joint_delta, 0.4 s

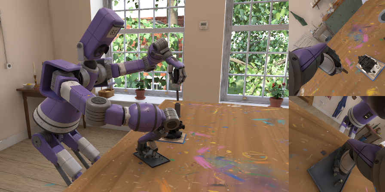R joints 107 32 -84 66 104 -108 -133, 501 -191 759, 1 0 -100, -98 19 -1, 0, tips 18 36 106, 19 58 108, 6 43 74, -10 40 66. L joints 131 50 -68 109 75 -89 40, 550 168 1048, 3 6 -100, -97 26 -1, 21, tips 16 -28 125, 24 -63 125, 6 -66 125, -10 -44 56. Torso joints 316. Base. Camera 816 -1068 1256, -34 91 -22, 94 34 -1

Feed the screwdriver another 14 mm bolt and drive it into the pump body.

R499500500499499501499500i500500501m500500500r500500500 L501499500499500499500485t499473490i500503499m500518491r500501500 B500500500
